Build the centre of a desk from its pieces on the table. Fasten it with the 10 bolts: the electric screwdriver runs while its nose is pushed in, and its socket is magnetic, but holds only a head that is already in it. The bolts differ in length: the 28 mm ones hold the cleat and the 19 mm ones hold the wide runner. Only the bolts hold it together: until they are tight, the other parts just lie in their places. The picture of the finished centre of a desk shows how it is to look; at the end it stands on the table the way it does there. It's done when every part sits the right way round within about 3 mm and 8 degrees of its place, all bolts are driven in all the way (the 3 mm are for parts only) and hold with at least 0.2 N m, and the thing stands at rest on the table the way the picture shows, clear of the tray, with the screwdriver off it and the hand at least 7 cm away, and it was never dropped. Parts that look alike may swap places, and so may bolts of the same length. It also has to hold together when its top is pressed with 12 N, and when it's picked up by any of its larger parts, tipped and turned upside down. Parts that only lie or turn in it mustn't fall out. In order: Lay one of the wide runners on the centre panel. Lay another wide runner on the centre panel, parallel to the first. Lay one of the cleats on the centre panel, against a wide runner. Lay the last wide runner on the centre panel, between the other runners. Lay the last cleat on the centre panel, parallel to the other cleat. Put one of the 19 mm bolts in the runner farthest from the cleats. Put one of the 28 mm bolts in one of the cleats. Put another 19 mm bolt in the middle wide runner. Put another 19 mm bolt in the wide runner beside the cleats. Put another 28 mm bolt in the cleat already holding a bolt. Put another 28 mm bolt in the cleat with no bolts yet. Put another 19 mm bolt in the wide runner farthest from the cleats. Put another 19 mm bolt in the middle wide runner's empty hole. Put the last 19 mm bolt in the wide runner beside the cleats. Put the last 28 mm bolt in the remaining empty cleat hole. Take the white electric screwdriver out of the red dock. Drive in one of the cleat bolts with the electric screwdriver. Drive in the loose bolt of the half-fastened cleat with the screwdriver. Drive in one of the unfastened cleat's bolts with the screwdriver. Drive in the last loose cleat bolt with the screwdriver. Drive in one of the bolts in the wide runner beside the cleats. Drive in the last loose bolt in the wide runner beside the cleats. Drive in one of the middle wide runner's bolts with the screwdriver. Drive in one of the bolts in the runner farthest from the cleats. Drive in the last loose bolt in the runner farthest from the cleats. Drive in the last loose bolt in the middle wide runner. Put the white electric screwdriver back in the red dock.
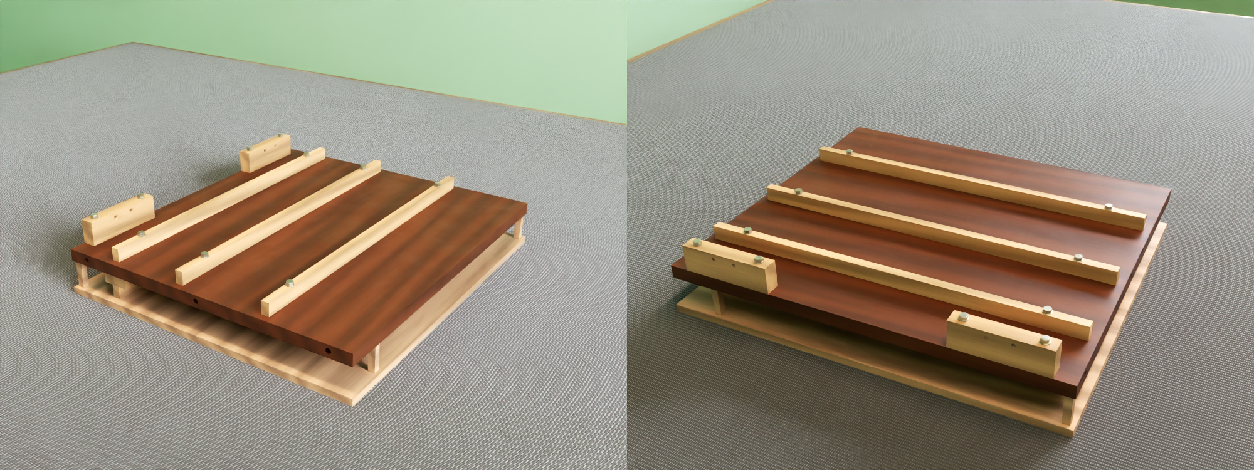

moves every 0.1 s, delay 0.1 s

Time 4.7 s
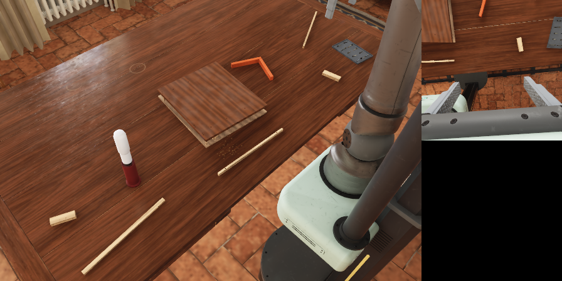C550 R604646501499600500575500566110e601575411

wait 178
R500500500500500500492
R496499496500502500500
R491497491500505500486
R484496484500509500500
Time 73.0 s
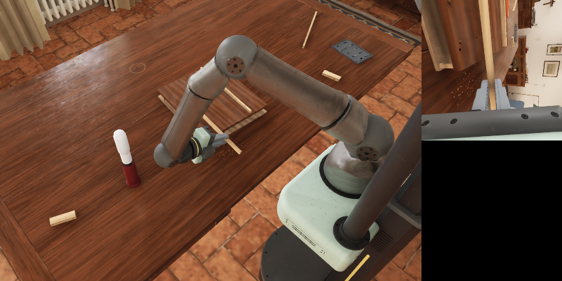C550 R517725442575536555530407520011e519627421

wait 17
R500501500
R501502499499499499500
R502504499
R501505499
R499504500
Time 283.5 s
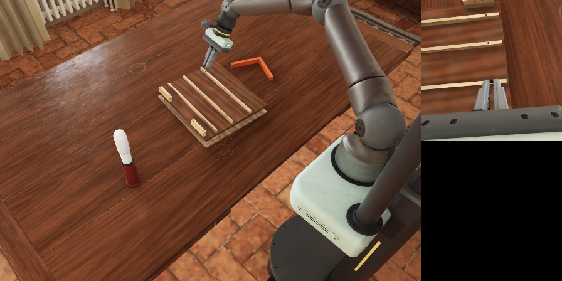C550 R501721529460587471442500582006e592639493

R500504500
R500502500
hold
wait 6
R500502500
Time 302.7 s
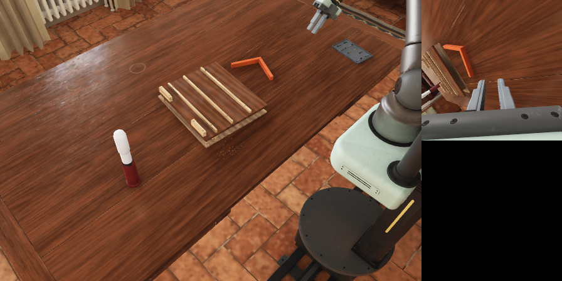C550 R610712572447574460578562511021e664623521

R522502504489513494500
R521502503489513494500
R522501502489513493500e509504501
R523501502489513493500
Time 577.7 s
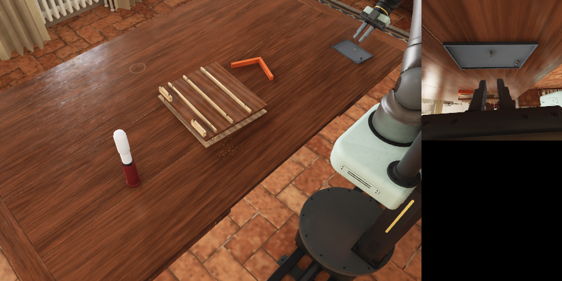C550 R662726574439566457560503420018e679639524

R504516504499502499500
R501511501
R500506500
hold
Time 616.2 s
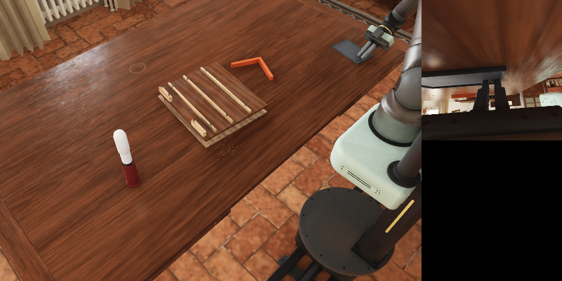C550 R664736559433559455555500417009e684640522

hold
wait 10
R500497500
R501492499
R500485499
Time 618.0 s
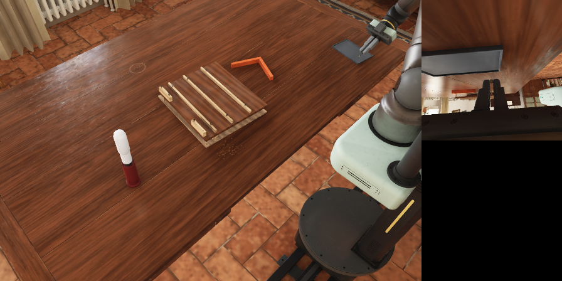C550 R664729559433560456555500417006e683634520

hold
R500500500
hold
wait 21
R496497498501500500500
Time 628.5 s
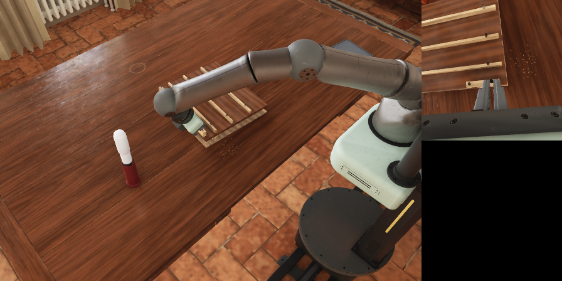C550 R496717449536584540557514419006e560636429

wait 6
R500502500
R500504500
R500505500
R500503500
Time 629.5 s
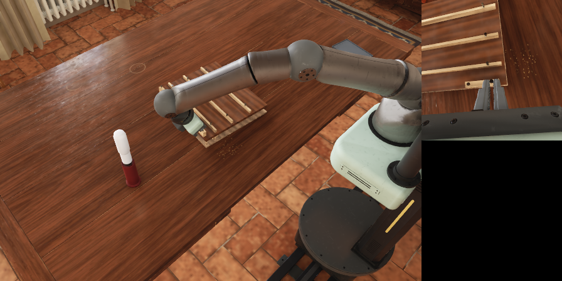C550 R496718449536584540557514419006e560636428

R500502500
hold
R501501500
R501503500
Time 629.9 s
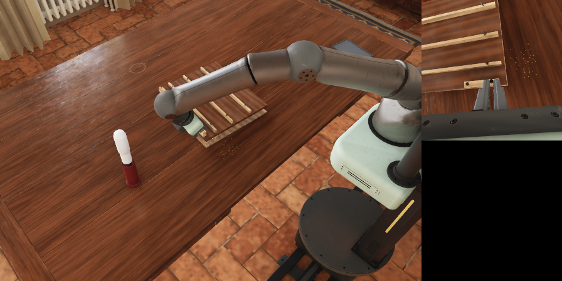C550 R496719449536584540557514419006e560637428

R500504500
R499504500
R499504500
R500504501
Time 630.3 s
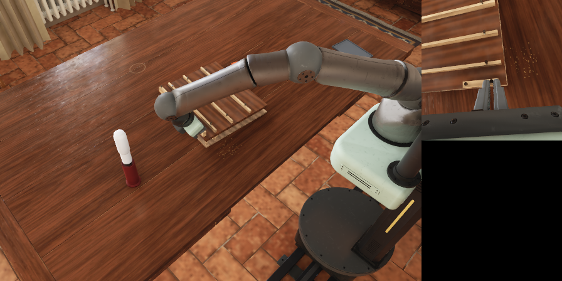C550 R496721449536584540557514419006e559638428

R501504501
R501503501
R500502500
hold
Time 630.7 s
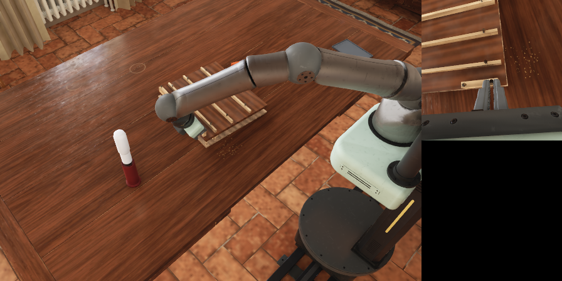C550 R497722449536584540557514419006e559638428

hold
hold
hold
hold
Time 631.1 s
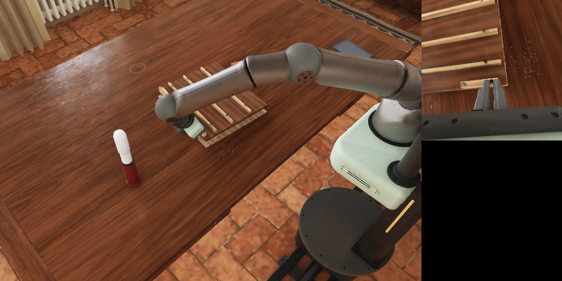C550 R497722449536584540557514419006e559638428

hold
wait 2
R499500500
R499501499
hold
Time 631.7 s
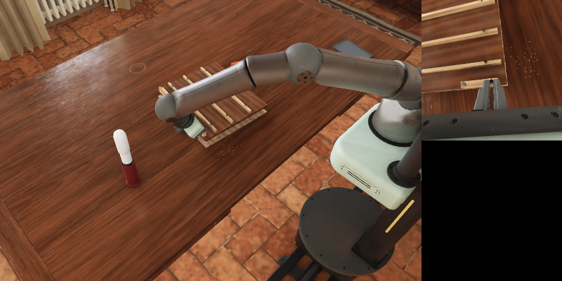C550 R496722449536584540557514419006e559638428

R500500500
hold
hold
hold
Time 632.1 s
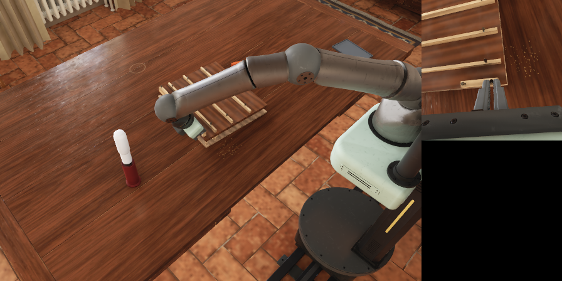C550 R496722449536584540557514419006e559639428

hold
hold
hold
R500500500500500500514
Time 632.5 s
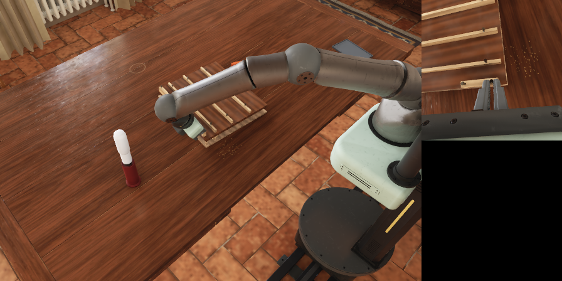C550 R496722449536584540557514419006e559639428

R500500500500500500505
hold
hold
hold
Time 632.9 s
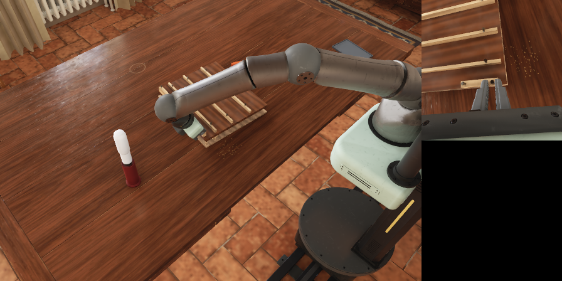C550 R496722449536584540557514419011e559639428

R499498499
R499494498
R498489498e500498503
R498485498
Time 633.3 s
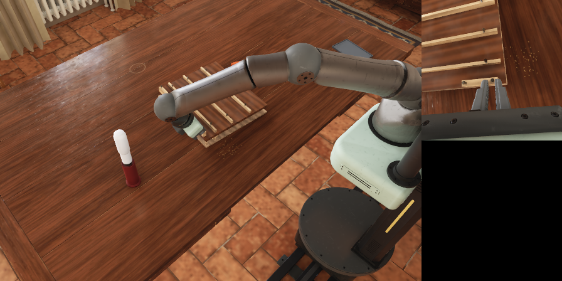C550 R496720448536584540557514419011e559638429

R498479499
R498475497
R498479498
R498485499
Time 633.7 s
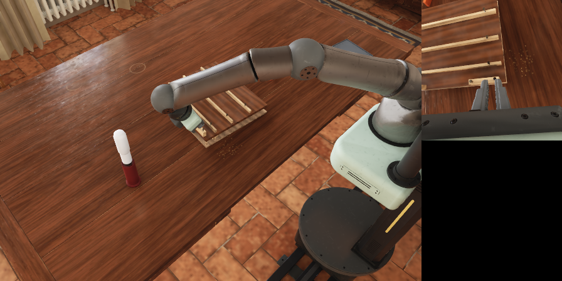C550 R495710447536585540557514419011e560635429

R499491500
hold
hold
hold
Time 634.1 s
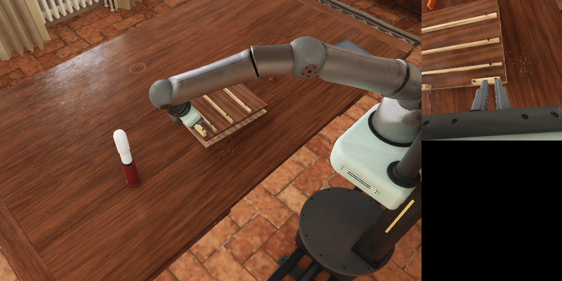C550 R495708447536584540557514419011e561634429

hold
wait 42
R500495500
R500488500
R502479498
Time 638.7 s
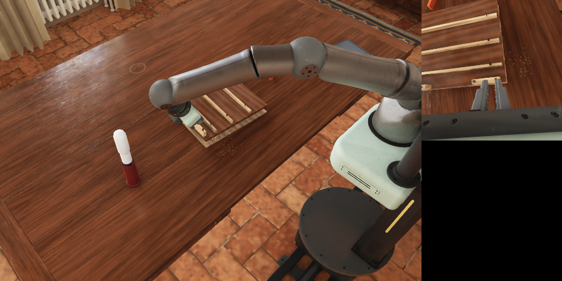C550 R495707447536584540557514419011e561634429

R505473495
R510472489
R517475482
R524480474
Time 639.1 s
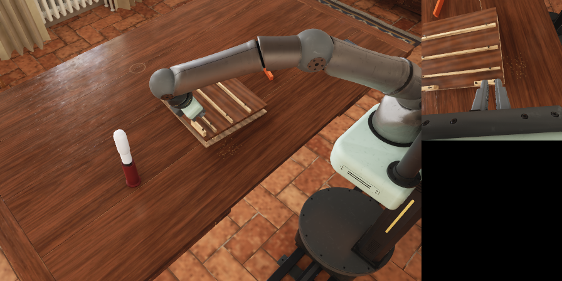C550 R497697445536585540557514419011e564627428

R529487469
R530493467
R527495469
R521495475
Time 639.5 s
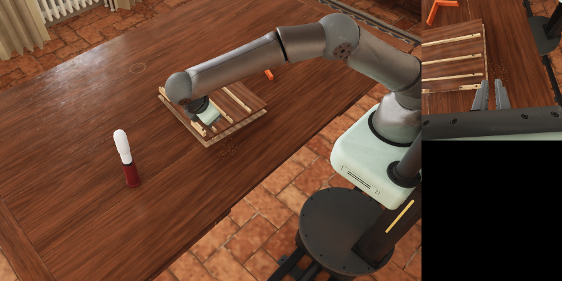C550 R509690432536584540557514419011e573614421

R515497482e508490497
R510498489
hold
hold
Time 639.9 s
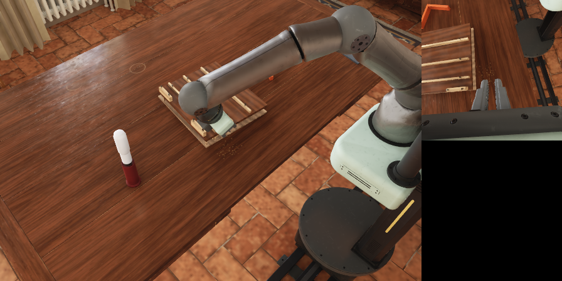C550 R516689423536584540557514419011e578608419

hold
hold
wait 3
B500501500
B500508500
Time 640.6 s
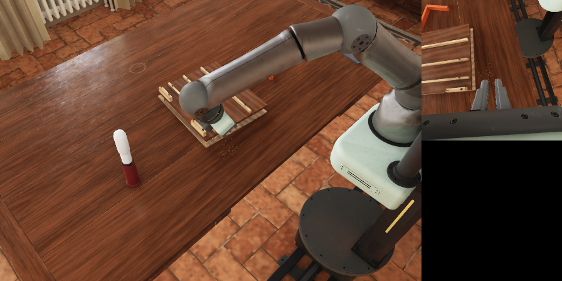C550 R516689423536584540557514419011e578608419

B500519500
B500530499
B500540499
B500549499
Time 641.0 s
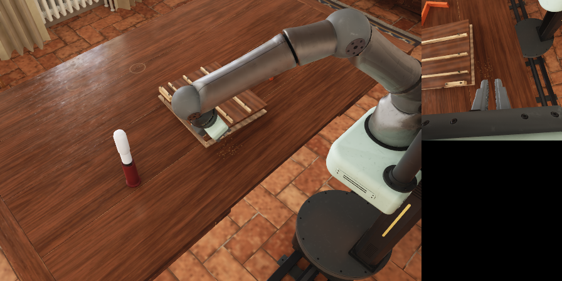C550 R511689418536585540557514419011e572608414

B500556500
B500561499
B499563499
B499564499
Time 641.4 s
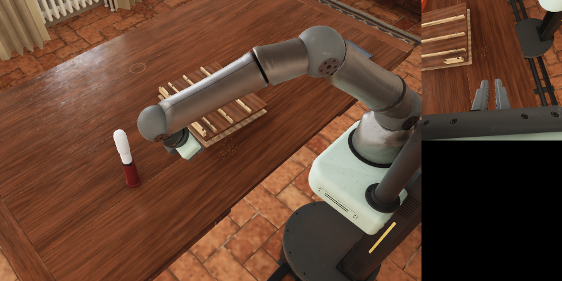C550 R490689400536584540557514419011e549608393

B500562499
B500558499
B500552499
B499545500
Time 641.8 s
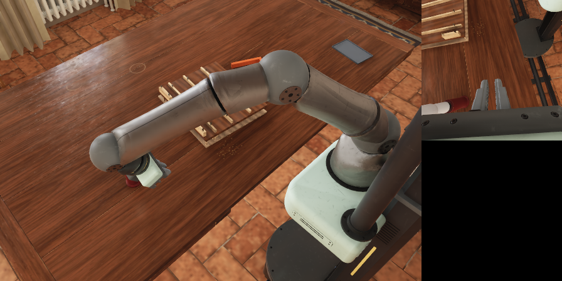C550 R472689384536584540557514419011e534608379

B499535500
B500524500
R500500501 B500513499
hold
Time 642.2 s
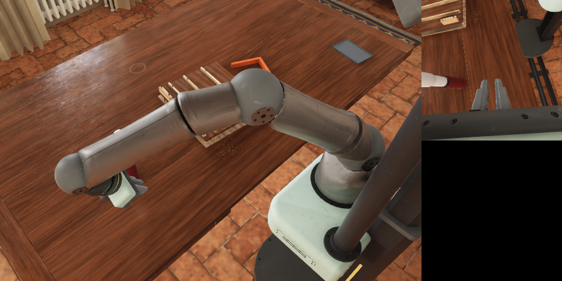C550 R459689373536584540557514419011e521608368

hold
hold
hold
hold
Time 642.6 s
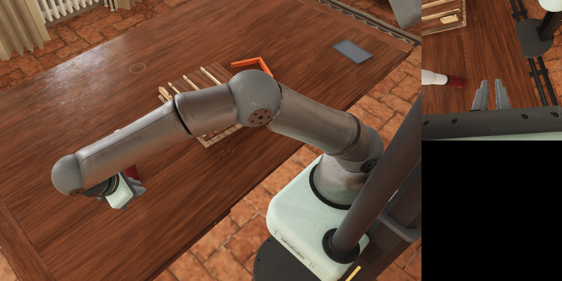C550 R459689373536584540556514419011e521608368

hold
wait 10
R500498501500500500506
R498492504499499500500
R497485508497497500510
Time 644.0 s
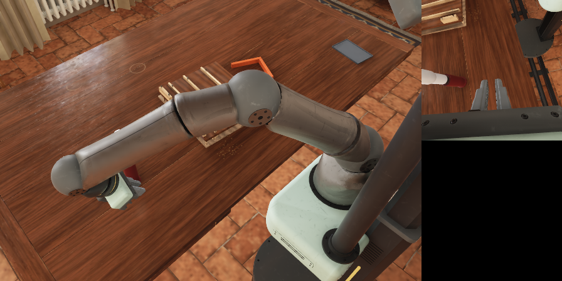C550 R459689373536584540556514419017e521608368

R495481513495494501500
R493479518493492502510
R490481523491490502500
R488486527490488502508
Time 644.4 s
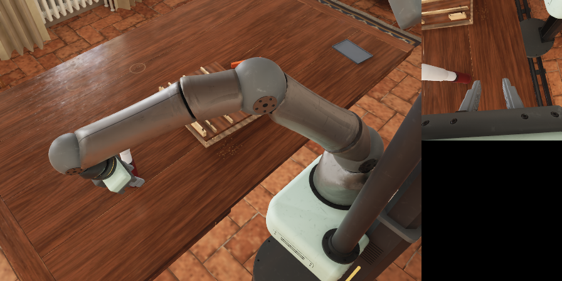C550 R456679380531589535564508424037e524603375

R488492529490486502500
R489495530490486503508
R488495531490486504500
R486494531491486504507
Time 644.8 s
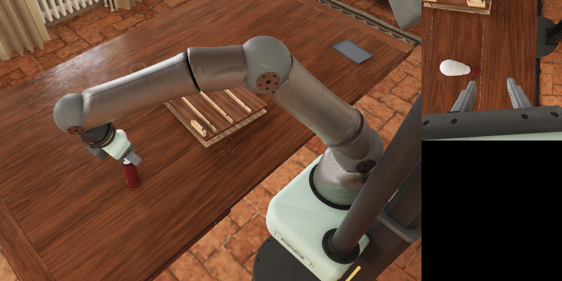C550 R452676391522594527577501436053e526600382

R486495530491485504500
R486497529491485504504
R488498527493487505500
R489501522495490504500
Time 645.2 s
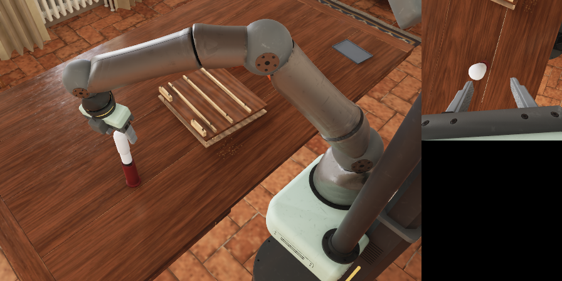C550 R446674405510598518590498456064e528598392

R493503515496493503500
R495504510497495502500
R498502504
hold
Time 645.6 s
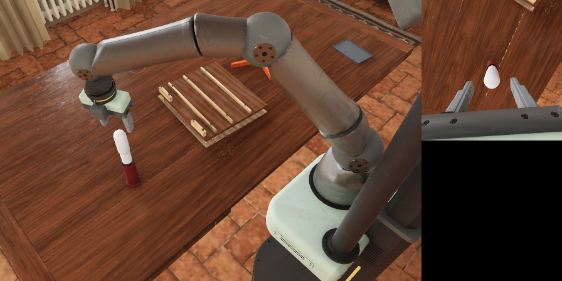C550 R442675412504599512594501467064e528599397

R500501499
hold
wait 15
R500502500
R501506499
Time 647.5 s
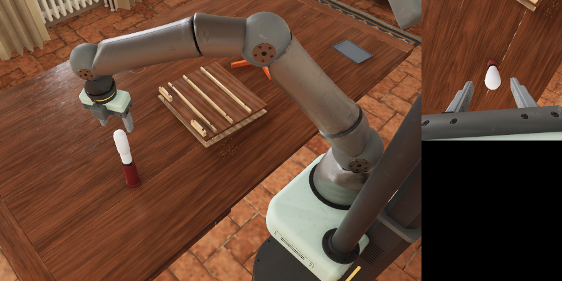C550 R442675412504599512595501467064e528599397

R501513498
R500519498
R499525498
R500529498
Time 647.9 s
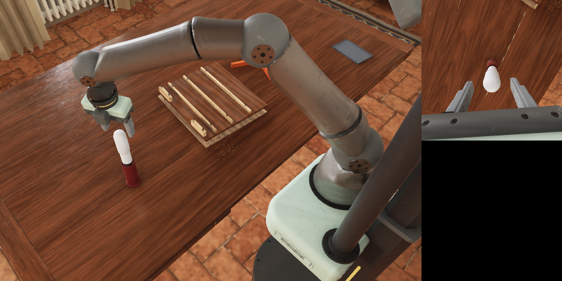C550 R442682411504599512595500467064e527600397

R501530499
R501529500
R500523501
R500516501
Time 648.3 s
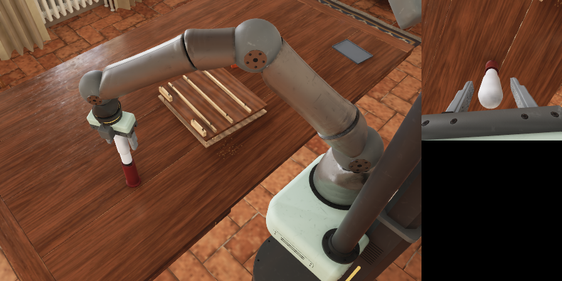C550 R443694411504599512595500467064e524603397

R500510501
R500506501
hold
hold
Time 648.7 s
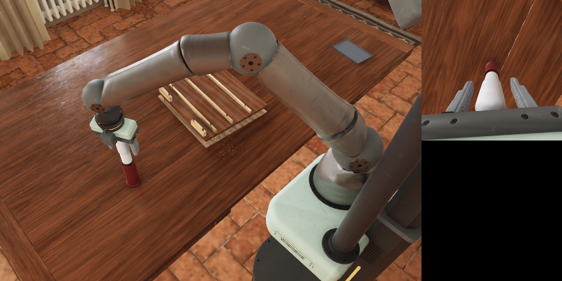C550 R442699411504599512595501467064e523604398

R500500500500500500460
R500500500500500500460
R500500500500500500460
R501500500500500500490
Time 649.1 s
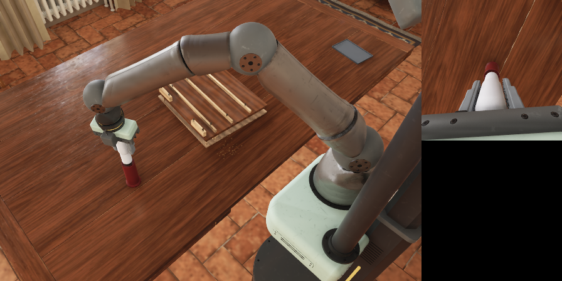C550 R442699412503599512595501467035e523604398

R501500500500500500490
R501500500500500500490
hold
R500500500500500499500
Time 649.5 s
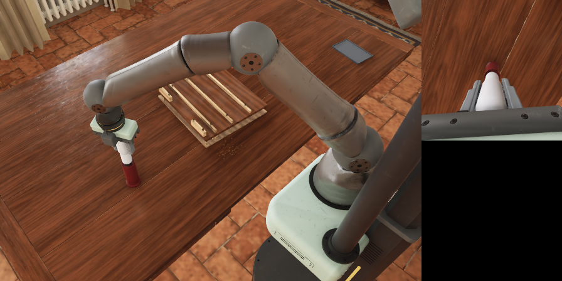C550 R442699412503599512595501467035e523604398

hold
hold
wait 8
R500496500
R500490500
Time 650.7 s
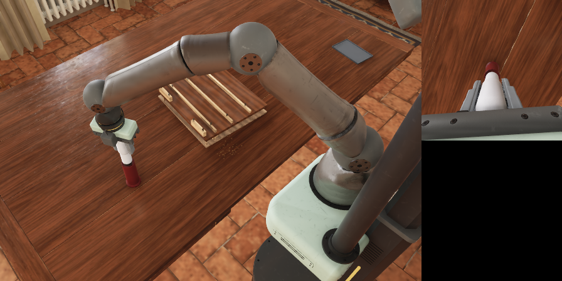C550 R442699412503599512595501467035e523604398

R500479500
R500470500
R500466500e509492503
R500465501
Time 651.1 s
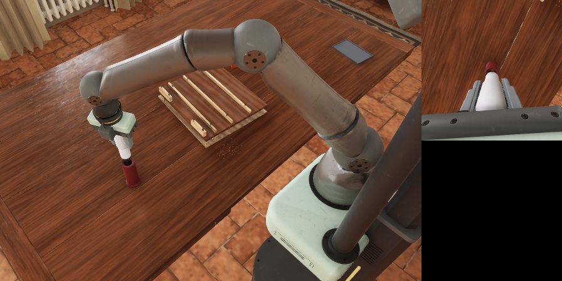C550 R442691412504599512595501467035e525602397

R501465502
R501465501
R500470501
R500479500
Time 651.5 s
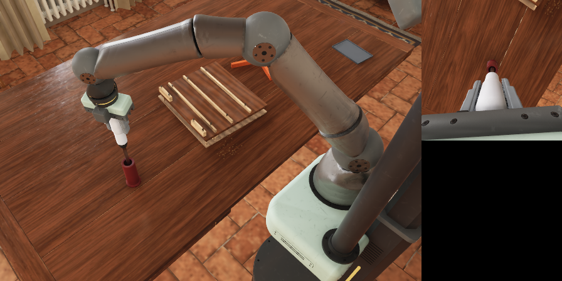C550 R443676412503599512595501467035e529599398

R500488499
R500494500
hold
hold
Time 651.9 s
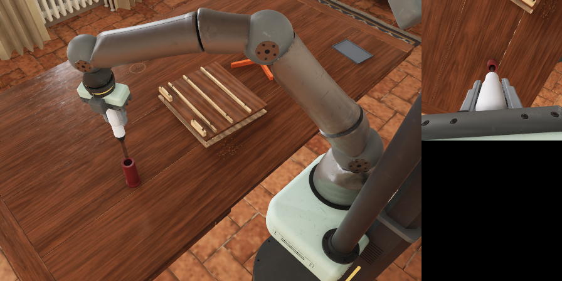C550 R443670412504599512595501467035e529598398

hold
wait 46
R503498502
R510497507
R519495513
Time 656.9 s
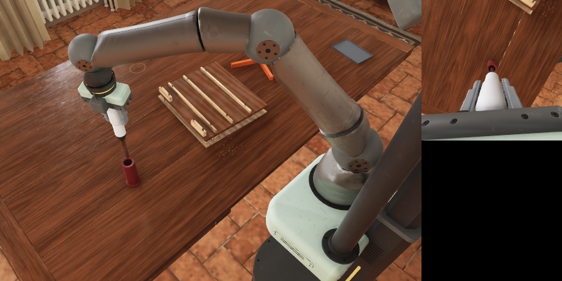C550 R445669413504599512595501467035e531597398

R527495519
R534495524
R540497527
R543498528
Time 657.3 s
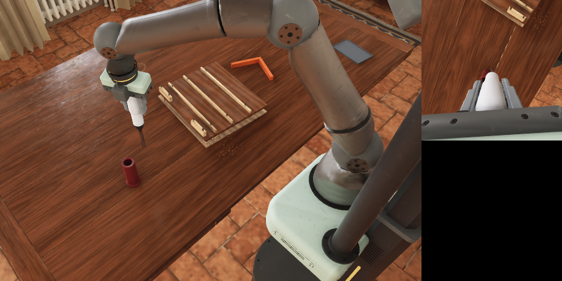C550 R457668422503599512595501467035e540590400

R543499528
R542499528
R541498529
R540499529
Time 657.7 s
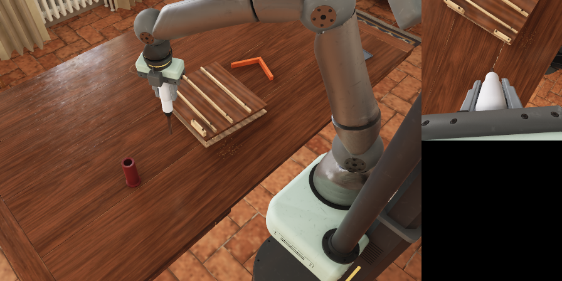C550 R478668436503599512595501468035e557581401

R539504528
R534510526
R528516522
R520517516
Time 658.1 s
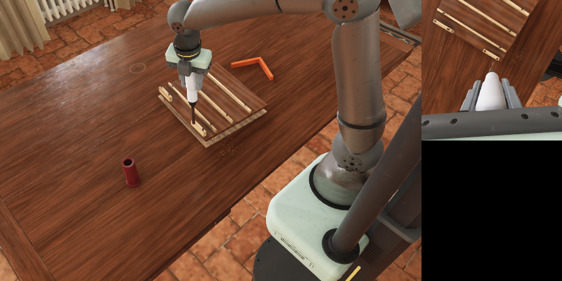C550 R492672446503599512595501467035e564579401

R513513510
R507508505
R503504502
R501502501
